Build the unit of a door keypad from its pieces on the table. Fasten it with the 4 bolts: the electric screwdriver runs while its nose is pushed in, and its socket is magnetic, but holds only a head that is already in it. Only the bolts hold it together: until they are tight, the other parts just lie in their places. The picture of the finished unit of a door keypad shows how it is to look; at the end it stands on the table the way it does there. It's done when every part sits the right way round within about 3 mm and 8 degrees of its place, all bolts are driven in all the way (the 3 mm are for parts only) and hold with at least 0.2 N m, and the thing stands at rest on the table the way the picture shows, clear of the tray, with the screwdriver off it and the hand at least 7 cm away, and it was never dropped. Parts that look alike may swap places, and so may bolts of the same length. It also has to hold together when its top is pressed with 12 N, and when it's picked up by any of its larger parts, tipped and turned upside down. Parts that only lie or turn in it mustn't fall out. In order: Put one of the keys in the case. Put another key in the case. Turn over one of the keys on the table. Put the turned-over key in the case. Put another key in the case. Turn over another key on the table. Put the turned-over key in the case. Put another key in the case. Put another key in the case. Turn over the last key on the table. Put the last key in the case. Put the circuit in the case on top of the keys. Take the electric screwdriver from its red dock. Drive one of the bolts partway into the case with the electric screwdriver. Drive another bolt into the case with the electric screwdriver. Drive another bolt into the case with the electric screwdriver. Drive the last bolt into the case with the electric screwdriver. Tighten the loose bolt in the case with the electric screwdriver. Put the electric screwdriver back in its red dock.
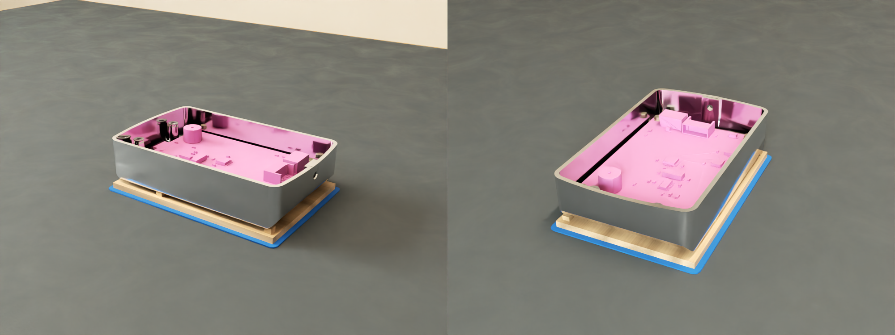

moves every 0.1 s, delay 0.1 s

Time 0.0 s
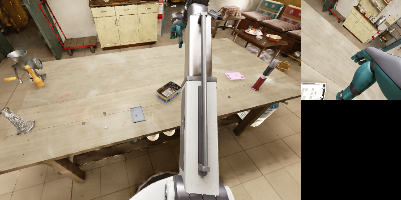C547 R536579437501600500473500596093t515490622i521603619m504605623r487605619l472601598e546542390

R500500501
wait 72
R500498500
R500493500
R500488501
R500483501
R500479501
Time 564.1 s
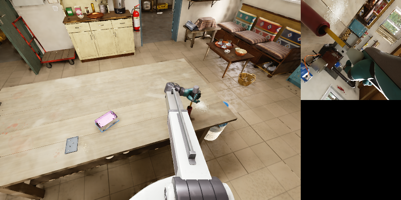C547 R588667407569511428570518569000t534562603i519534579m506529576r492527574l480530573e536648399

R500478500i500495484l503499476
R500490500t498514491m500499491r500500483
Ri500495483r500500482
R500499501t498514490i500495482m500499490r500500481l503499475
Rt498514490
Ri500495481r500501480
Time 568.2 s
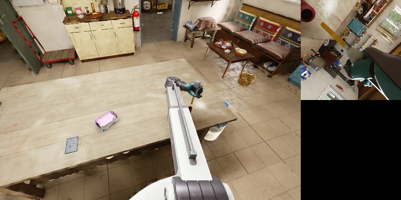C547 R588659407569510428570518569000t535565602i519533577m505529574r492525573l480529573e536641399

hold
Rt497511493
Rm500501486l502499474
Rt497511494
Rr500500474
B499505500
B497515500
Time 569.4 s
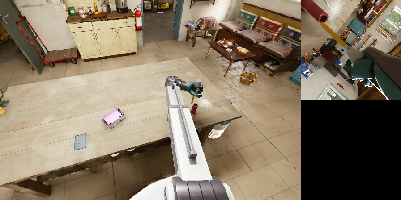C548 R581659404570510429569518570000t535565602i519533577m505529574r492525572l480529572e528641395

B490559499
B489559499
B489558499
B490556499
Rt497511494 B491551499
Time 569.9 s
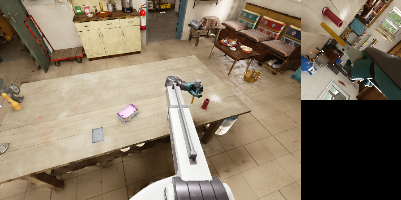C547 R581652402569510428570518569000t535565602i519533577m506529574r492525572l480529572e529635394

Rm500501486l501499474 B492543500
R502500501501500501500 B493535500
B495525500
B497515499
Rm499502485l502499474
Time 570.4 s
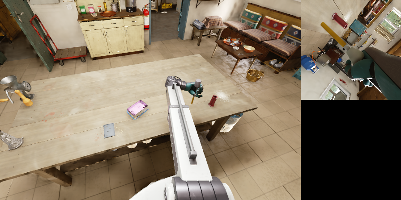C548 R586658405569511428570518570000t535564604i519533577m506529574r492525572l480529572e535640397

hold
hold
hold
Rt498512492
hold
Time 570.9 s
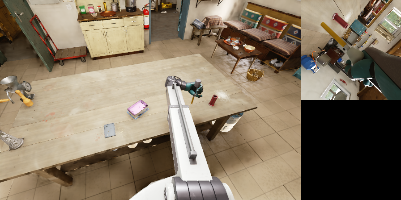C547 R583663404568511428570518569000t535564604i519533577m505529574r492525572l480529572e530645396

Rm500502485
hold
hold
Rt498512491
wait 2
R496500500500499501500
R490502499500498503500
R480505498500497506500m501502485l503499474
R467508496500495508500
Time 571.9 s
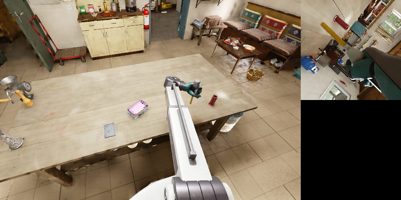C547 R579664404570513430568521571000t535565602i519533577m506529574r492525572l480529572e527645395

R456512496500493511500
R451514496499492512500
R449514497498492512500t498511493l502499474
R449515497498492513500i500498476m500502485
R450515498498492513500
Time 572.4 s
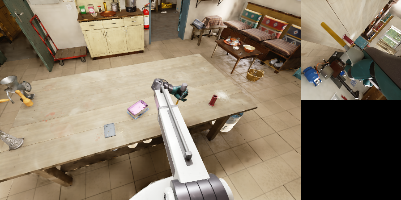C547 R557671402576523439553533578000t535565602i519533577m506529574r492525572l480528573e512643388

R449515499497492512500
R449515500497492512500
R450515501497492512500
R451516502496493512500m499502485
R451518503496493512500r500501475
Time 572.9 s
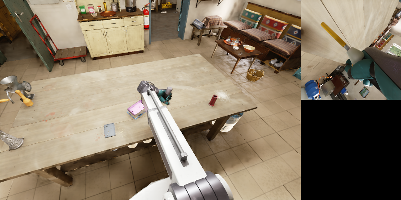C547 R528681403579536449531548582000t535565603i519533577m506529574r492525572l480528572e491643382

R451518503496493511500
R452517502496493511500l502499474
R451517502495494511500
R450517503495494510500t499510493
R449516504495494510500
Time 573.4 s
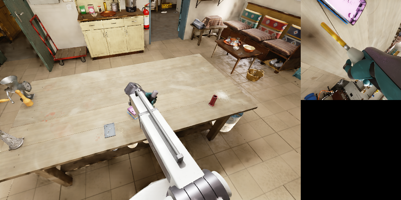C547 R502690404578545456512559580000t535565603i519533577m505529574r492525572l480528572e474645383

R450516503495494510500
R451516502495495510500m500502485
R451517501495495510500
R451518502495495510500
R450518502494495509500
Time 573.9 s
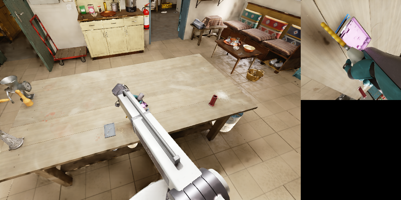C547 R479699405575551459496566575000t536565602i519533577m505529574r492525572l480528572e460648385

R451518502494495509500
R451518502494495509500
R451518501495496509500m501501485
R451517500495496508500
R452516499494496508500t498510494i500498476
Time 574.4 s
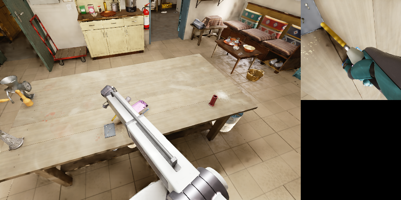C547 R452709405572557459480572566000t536565602i519533577m506529574r492525572l480528572e442653389

R455514500494497508500l501499474
R463512501496498507500
R475508502497498505500
R486504502m500502485
R494501501500500502500l502499474
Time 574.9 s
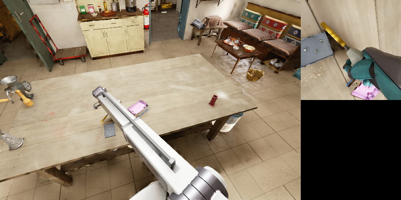C547 R433715405569559458470576558000t536564603i519533577m506529574r492525572l480528572e427658393

hold
hold
R501499501500500501500m499501485
hold
hold
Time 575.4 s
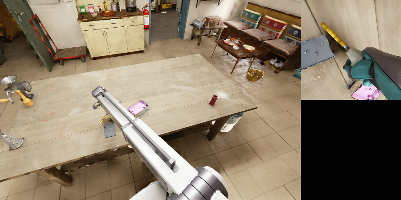C547 R433716405568560458469576558000t536564603i519533577m505529574r492525572l480528572e426659394

hold
Rr499501475
hold
hold
hold
Rm500502485
Rl503499474
Rr500501475
hold
hold
hold
Rm501501485l502499474
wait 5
Rm500502485
hold
hold
hold
hold
Rr500501476
Rm499502485
Ri499498476
hold
hold
hold
R502498498500500500500
R507499495499499499500
R513500489497498497500i500498476m500501485
R521501482495497494500
R526501477493496492500
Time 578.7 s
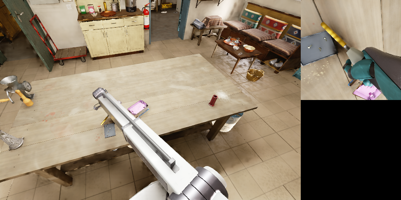C547 R438716401572554457472580554000t536564603i519533576m505529574r492525572l480528572e428660391

R529500475492495492500
R526500478493496493500
R519500485495497495500i501498476m501502485l501499474
R511500492497498497500
hold
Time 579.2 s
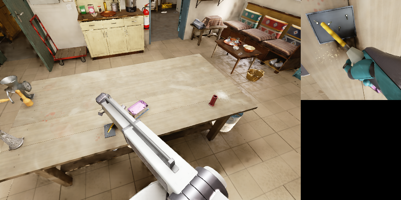C547 R449716391580542457478587543000t536564603i519533576m506529574r492525572l480528572e433664385

R501499499l502499474
hold
hold
R501499501
Rm500501485
Ri500498476
hold
Rm499502485
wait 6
Rl503500474
Ri499498476m500501485
hold
hold
Rl502499474
Rt498511493m501502485
Ri500498475
hold
hold
Rl502499474
Rr499501476
hold
Ri501498475m500501485
hold
Rr500501476
hold
hold
hold
R498501502500498501500m499502485
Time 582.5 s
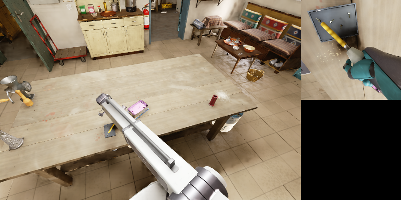C547 R449716391580541457479588543000t536565603i519532576m506529574r492525572l480528572e433664384

R496502504499495501500
R494504504500493500500i500498475
R493505504500492500500
R494505502500494501500
R496503500501497501500
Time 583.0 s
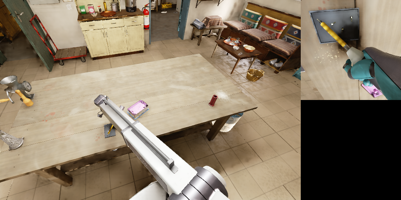C547 R446718393585540465475589539000t536565603i519532576m505529574r492525572l480528572e430666384

R498502499501499501500
R499501499m500502486
R500501499
hold
R500500500t498511492
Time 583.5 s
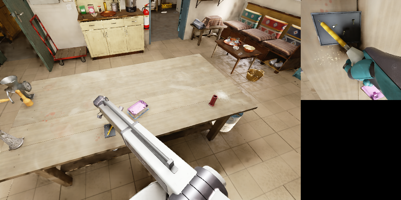C547 R445720392585541466473588539000t536565603i519532576m505529574r492525572l480528572e429667383

Rm501502486
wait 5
Rt498510494
Rm500501486
hold
hold
hold
hold
Rm499502486r500501477
hold
hold
hold
hold
Ri499498475
Rm500502486
hold
hold
Ri500498475
R500500499
R499500498m501501486
R498499497
